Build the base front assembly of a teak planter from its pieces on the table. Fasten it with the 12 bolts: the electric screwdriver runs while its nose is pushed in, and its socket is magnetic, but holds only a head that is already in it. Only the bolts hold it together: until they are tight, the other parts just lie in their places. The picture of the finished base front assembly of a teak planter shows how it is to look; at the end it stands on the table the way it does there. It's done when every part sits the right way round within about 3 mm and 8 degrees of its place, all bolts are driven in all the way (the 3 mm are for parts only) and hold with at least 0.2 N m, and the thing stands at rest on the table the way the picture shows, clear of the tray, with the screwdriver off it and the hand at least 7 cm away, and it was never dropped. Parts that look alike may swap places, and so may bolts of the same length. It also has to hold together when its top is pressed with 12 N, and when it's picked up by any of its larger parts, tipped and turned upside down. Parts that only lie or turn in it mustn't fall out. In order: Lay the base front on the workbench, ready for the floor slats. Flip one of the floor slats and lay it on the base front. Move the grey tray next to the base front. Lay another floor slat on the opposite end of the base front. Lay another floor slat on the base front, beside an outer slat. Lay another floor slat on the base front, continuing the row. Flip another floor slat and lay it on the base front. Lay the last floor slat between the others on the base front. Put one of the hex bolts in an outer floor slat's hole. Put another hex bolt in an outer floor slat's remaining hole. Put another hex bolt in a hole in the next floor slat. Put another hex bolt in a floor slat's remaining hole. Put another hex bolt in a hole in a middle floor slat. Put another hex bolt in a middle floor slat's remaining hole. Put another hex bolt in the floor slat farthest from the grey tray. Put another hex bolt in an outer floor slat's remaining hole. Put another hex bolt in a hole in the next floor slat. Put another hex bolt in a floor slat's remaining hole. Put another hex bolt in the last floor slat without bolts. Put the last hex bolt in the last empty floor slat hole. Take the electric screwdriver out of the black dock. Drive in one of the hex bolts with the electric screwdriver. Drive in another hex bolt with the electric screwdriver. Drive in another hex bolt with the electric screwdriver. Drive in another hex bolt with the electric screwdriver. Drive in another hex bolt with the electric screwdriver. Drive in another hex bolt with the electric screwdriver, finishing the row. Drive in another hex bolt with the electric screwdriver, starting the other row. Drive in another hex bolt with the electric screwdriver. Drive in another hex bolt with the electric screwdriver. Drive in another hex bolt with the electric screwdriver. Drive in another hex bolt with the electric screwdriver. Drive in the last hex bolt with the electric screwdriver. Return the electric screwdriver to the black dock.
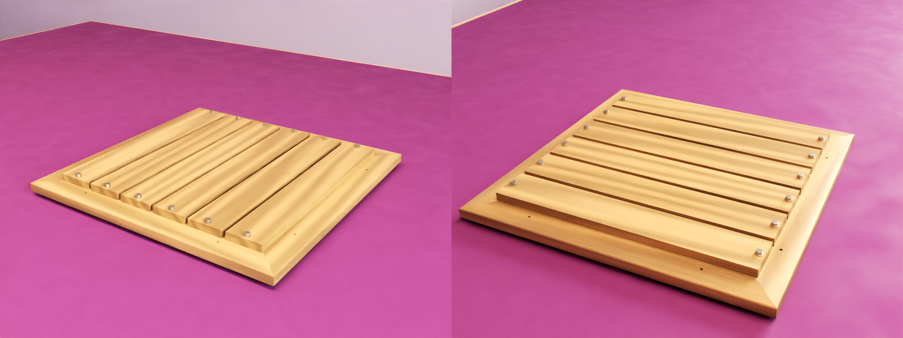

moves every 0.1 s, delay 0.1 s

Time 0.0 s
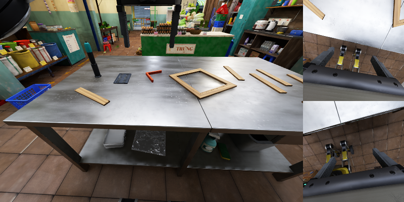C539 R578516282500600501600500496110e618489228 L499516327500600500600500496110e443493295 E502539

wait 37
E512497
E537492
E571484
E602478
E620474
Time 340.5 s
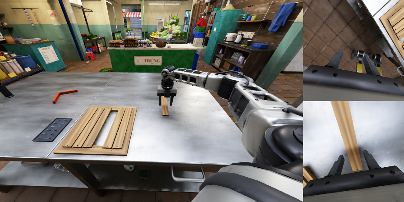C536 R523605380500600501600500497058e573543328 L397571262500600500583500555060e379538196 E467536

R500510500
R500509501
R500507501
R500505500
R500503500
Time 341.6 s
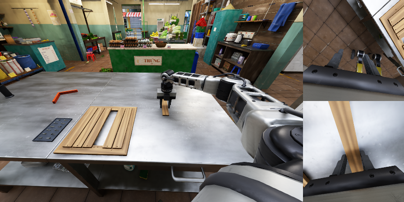C536 R523610381500600501600500497038e572545328 L397571262500600500583500555060e379538196 E467536

R500500500500500500490
R500500500500500500490
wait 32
R500499500
R500496500
R500490500
R500482499
R499475499
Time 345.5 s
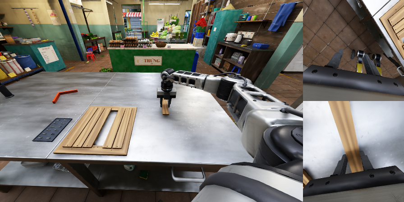C536 R523606380500600501600500497038e573544328 L397571262500600500583500555060e379538196 E467536

R496471498
R489473494
R479478487
R469484481
R462489476
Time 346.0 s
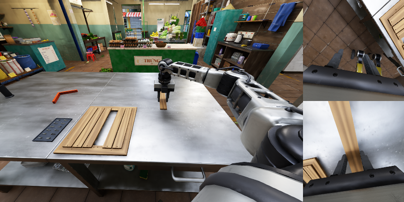C536 R515593375500600501600500497038e570540329 L397571262500600500583500555060e379538196 E467536

R459491474
R457491473
R457491473
R457491473
R457491473
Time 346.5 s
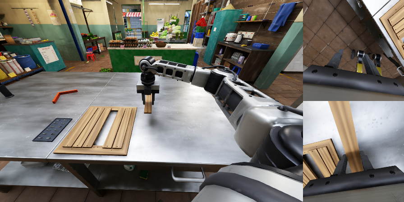C536 R492588361500600501600500497038e558540332 L397571262500600500583500555060e379538196 E467536

R457492473
R457491473
R458491472
R458491472
R458491473
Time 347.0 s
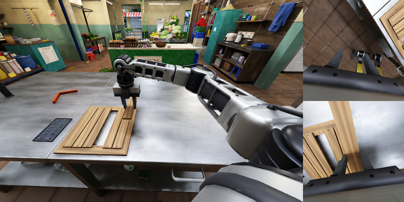C536 R469584346500600501600500497038e539539333 L397571262500600500583500555060e379538196 E467536

R457491473
R457491473
R459491473500500501500
R463492476
R469494480
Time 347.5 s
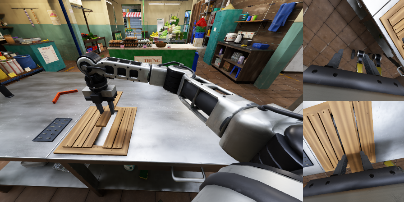C536 R449579333500600501600500497038e522537330 L397571262500600500583500555060e379538196 E467536

R479496487
R489497493
hold
hold
R500500500
hold
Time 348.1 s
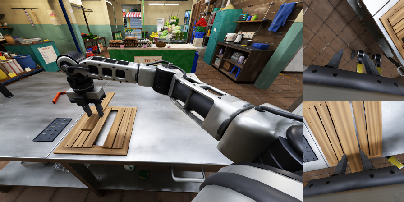C536 R441578328499600501600501497038e513535326 L397571262500600500583500555060e379538196 E467536

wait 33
R500501500
R500505500
R500513500
R501522499
R502530499
R502536499
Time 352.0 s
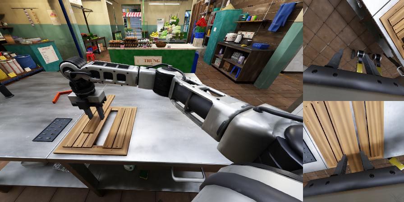C536 R442585328500600501600500497038e514539326 L397571262500600500584500555060e379538196 E467536

R502536499
R502533498
R502526498
R501516499
R500507500500500499500
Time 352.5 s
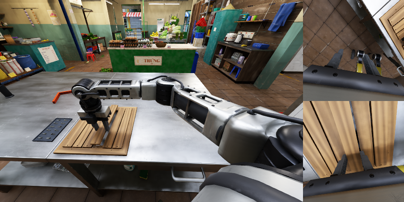C536 R443601327500600501600501497038e515547325 L397571262500600500583500555060e379538196 E467536

R500503500
hold
hold
hold
hold
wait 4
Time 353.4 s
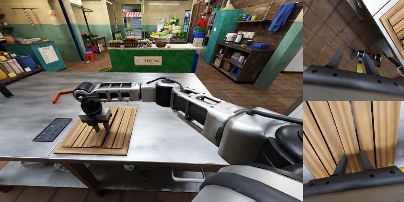C536 R443603327500600501600500497038e515547325 L397571262500600500583500555060e379538196 E467536

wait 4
R500502500
R499504500
R499504500
R500503500
hold
hold
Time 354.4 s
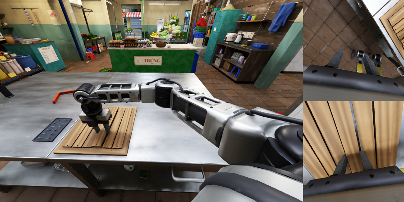C536 R442604327500600501600500497038e514548325 L397571262500600500583500555060e379538196 E467536

hold
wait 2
Re500495501
hold
R500500500501500500516
hold
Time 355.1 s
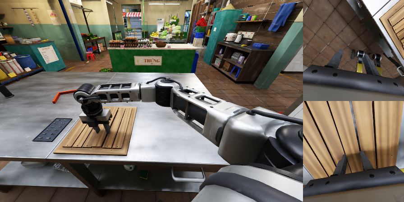C536 R443604327500600501600500497039e515547325 L397571262500600500584500555060e379538196 E467536

R500500500500500500500
R500500500
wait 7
R500499500
R500496500
R500491500
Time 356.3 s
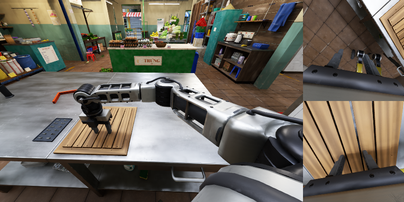C536 R443604327500600501600500497054e515547325 L397571262500600500583500555060e379538196 E467536

R500482500
R499473501
R499464502
R498460501
R498459502
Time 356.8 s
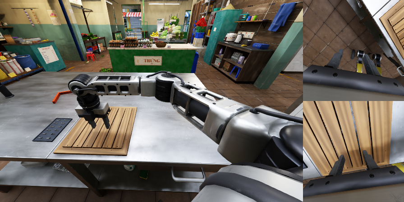C536 R442593327500600501600500497054e514541326 L397571262500600500583500555060e379538196 E467536

R498465502499500500500
R498476502
R499488501
hold
hold
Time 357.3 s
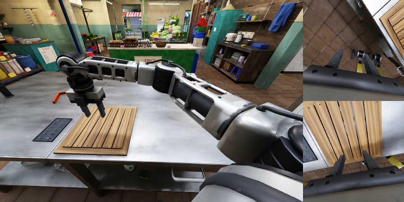C536 R441578328500600500600500497054e513533326 L397571262500600500583500555060e379538196 E467536

hold
hold
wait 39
R503499500
R508499501
R521498502
